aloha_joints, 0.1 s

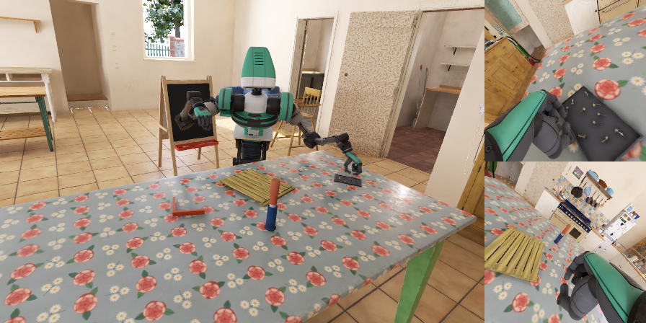R joints 53 54 -11 113 75 -79 -1, 552 -240 1009, 21 14 -97, 79 55 25, 1, tips 18 35 106, 18 59 108, 6 44 74, -10 40 66, -21 39 59. L joints 6 39 32 104 21 -81 45, 453 588 783, 14 -8 -99, -49 -87 1, 2, tips 18 -34 106, 18 -59 108, 6 -43 74, -10 -40 66, -21 -39 60. Torso joints 170. Base. Camera 1931 0 1424, -92 -3 -38, -6 100 6
[0.101, 0.678, 0.561, 1.808, 0.368, -1.421, 0.786, 0.02, 0.018, -0.034, 0.106, 0.018, -0.059, 0.108, 0.006, -0.043, 0.074, -0.010, -0.040, 0.066, -0.021, -0.039, 0.060, 0.921, 0.948, -0.190, 1.974, 1.310, -1.371, -0.020, 0.02, 0.018, 0.035, 0.106, 0.018, 0.059, 0.108, 0.006, 0.044, 0.074, -0.010, 0.040, 0.066, -0.021, 0.039, 0.059, 0.170, 0.000, 0.000, 0.000]

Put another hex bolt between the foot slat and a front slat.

[0.202, 0.730, 0.434, 1.756, 0.277, -1.514, 0.873, 0.02, 0.018, -0.035, 0.106, 0.018, -0.059, 0.108, 0.006, -0.043, 0.074, -0.010, -0.040, 0.066, -0.021, -0.039, 0.059, 0.921, 0.948, -0.190, 1.973, 1.310, -1.371, -0.020, 0.02, 0.018, 0.034, 0.106, 0.018, 0.059, 0.108, 0.006, 0.044, 0.074, -0.010, 0.041, 0.065, -0.021, 0.039, 0.059, 0.170, 0.000, 0.000, 0.000]
